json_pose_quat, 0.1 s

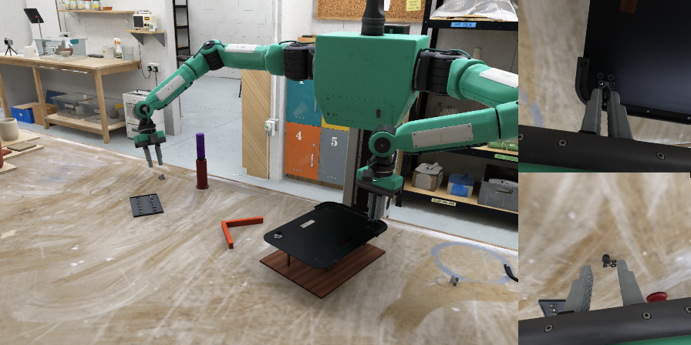R 362 -712 58, 14 33 -93, -93 37 0, 30. L 445 170 117, 0 0 -100, -26 -97 0, 8. Base. Camera 1473 408 650, -80 -47 -38, -51 86 1
{"right": {"position": [0.362, -0.712, 0.058], "rotation": [0.152, -0.552, 0.814, 0.102], "gripper": 0.030}, "left": {"position": [0.445, 0.170, 0.117], "rotation": [0.000, -0.991, 0.132, -0.002], "gripper": 0.008}, "base": [0.000, 0.000, 0.000]}

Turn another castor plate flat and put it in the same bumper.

{"right": {"position": [0.361, -0.711, 0.054], "rotation": [0.151, -0.551, 0.815, 0.100]}, "left": {"position": [0.444, 0.170, 0.117]}}
